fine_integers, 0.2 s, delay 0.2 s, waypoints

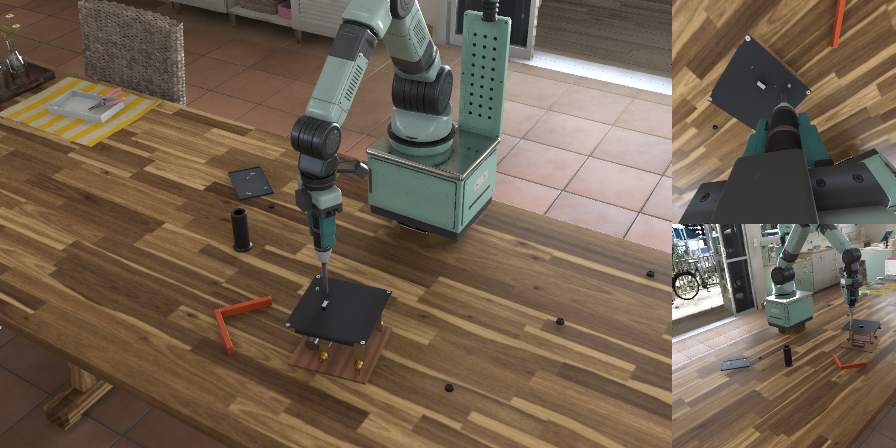R 465 -3 262, 0 0 -100, -45 -89 -1, 37. Camera 1577 808 1263, -67 -47 -58, -55 83 -4
46504,-327,26206,-30513,7222,-54,3723

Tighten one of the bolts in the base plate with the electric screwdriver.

46498,-325,25878,-30533,7214,-92,48
